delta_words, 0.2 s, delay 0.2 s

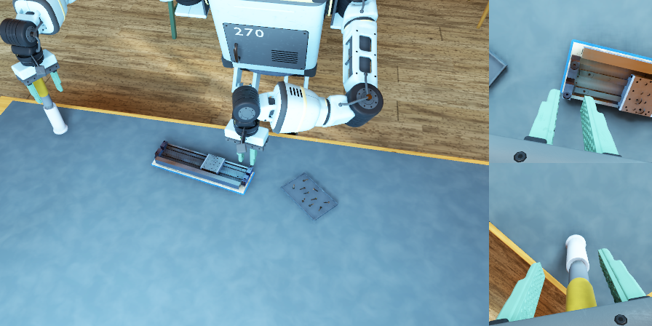R -606 827 985, 0 100 0, -66 0 -75, 62. L -1 913 789, 1 100 -1, -93 1 37, 25. Base. Camera 1013, -1 76 65, 100 1 0

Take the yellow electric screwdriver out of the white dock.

R left 30 down 6 away 23 L right 0 tipaway 0 B500500500
